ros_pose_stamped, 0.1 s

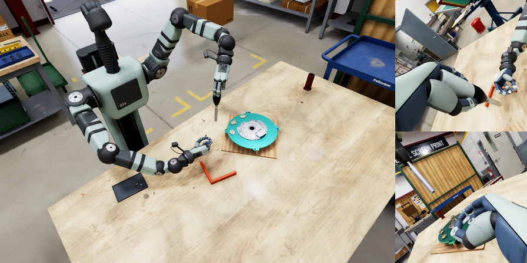R 525 166 132, -50 86 1, 85 49 17, 0, tips 15 34 90, 16 45 91, 6 38 53, -8 36 47. L 521 244 351, 6 -19 -98, -62 76 -19, 27, tips 13 -19 104, 20 -59 105, 6 -59 105, -8 -36 47. Base. Camera 1124 -329 983, -56 41 -72, 65 75 -7
right_pose: {position: {x: 0.5254, y: 0.1658, z: 0.1320}, orientation: {x: -0.299, y: -0.639, z: -0.405, w: 0.582}}
right_gripper: {position: 0.0000}
right_thumb: {thumb_x: 0.0153, thumb_y: 0.0345, thumb_z: 0.0896}
right_index: {index_x: 0.0157, index_y: 0.0449, index_z: 0.0914}
right_middle: {middle_x: 0.0057, middle_y: 0.0375, middle_z: 0.0531}
right_ring: {ring_x: -0.0085, ring_y: 0.0361, ring_z: 0.0469}
left_pose: {position: {x: 0.5212, y: 0.2436, z: 0.3514}, orientation: {x: 0.331, y: -0.938, z: 0.102, w: 0.002}}
left_gripper: {position: 0.0269}
left_thumb: {thumb_x: 0.0134, thumb_y: -0.0191, thumb_z: 0.1045}
left_index: {index_x: 0.0202, index_y: -0.0586, index_z: 0.1051}
left_middle: {middle_x: 0.0056, middle_y: -0.0585, middle_z: 0.1053}
left_ring: {ring_x: -0.0085, ring_y: -0.0360, ring_z: 0.0471}
base: {forward: 0.0000, left: 0.0000, turn_left: 0.000}

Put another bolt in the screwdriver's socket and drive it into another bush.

right_pose: {position: {x: 0.5313, y: 0.1933, z: 0.1351}, orientation: {x: -0.318, y: -0.594, z: -0.392, w: 0.627}}
right_thumb: {thumb_x: 0.0167, thumb_y: 0.0426, thumb_z: 0.0856}
right_index: {index_x: 0.0186, index_y: 0.0340, index_z: 0.0835}
right_ring: {ring_x: -0.0084, ring_y: 0.0359, ring_z: 0.0470}
left_pose: {position: {x: 0.5210, y: 0.2437, z: 0.3524}, orientation: {x: 0.331, y: -0.938, z: 0.102, w: 0.002}}
left_gripper: {position: 0.0116}
left_thumb: {thumb_x: 0.0163, thumb_y: -0.0479, thumb_z: 0.0936}
left_index: {index_x: 0.0182, index_y: -0.0433, index_z: 0.1001}
left_middle: {middle_x: 0.0057, middle_y: -0.0464, middle_z: 0.1010}
base: {forward: 0.0000, left: 0.0001, turn_left: 0.000}
